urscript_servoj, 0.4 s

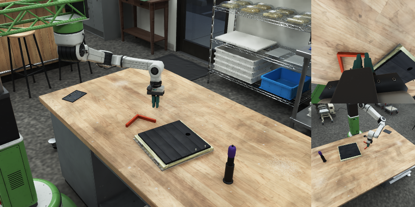R joints -38 62 93 90 -70 -86 -90, 758 -130 90, -10 -9 -99, 60 -80 1, 11. Torso joints 469. Base. Camera -331 -1471 1077, 55 68 -49, 77 -63 -1
servoj([-0.6682, 1.0875, 1.6283, 1.5763, -1.2271, -1.5069, -1.5727])
rq_move(225)
set_torso([0.469])
set_base([0.000, 0.000, 0.0000])

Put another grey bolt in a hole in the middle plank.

servoj([-0.9197, 1.1635, 1.7326, 1.7200, -1.1854, -1.4805, -1.2932])
set_torso([0.467])
